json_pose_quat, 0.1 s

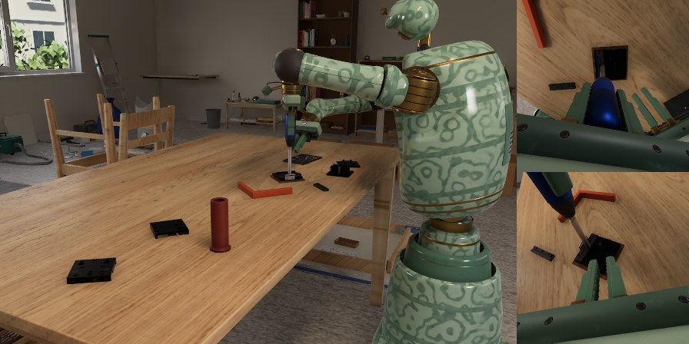R 536 -9 91, 10 80 -59, 99 -12 0, 12. L 513 81 170, 1 1 -100, 50 -87 -1, 34. Base. Camera -100 1509 427, 44 -86 -25, -89 -46 0
{"right": {"position": [0.536, -0.009, 0.091], "rotation": [0.302, -0.668, -0.590, -0.338], "gripper": 0.012}, "left": {"position": [0.513, 0.081, 0.170], "rotation": [0.004, -0.966, -0.257, -0.005], "gripper": 0.034}, "base": [0.000, 0.000, 0.000]}

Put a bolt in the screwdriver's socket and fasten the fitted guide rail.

{"right": {"position": [0.537, -0.009, 0.090], "rotation": [0.302, -0.669, -0.590, -0.338]}, "left": {"position": [0.514, 0.081, 0.161], "rotation": [0.001, -0.967, -0.256, -0.005], "gripper": 0.000}}
